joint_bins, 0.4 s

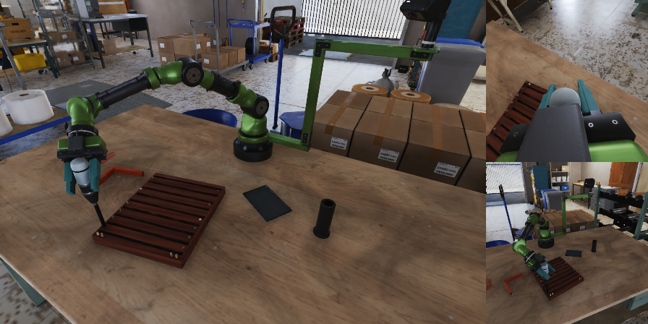R joints 22 53 -7 53 40 79 -115, 641 -115 195, 57 58 -59, 71 -71 0, 41. Camera 871 459 586, -72 -42 -54, -51 86 1

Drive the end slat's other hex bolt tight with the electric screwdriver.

128 128 128 128 128 127 128 86
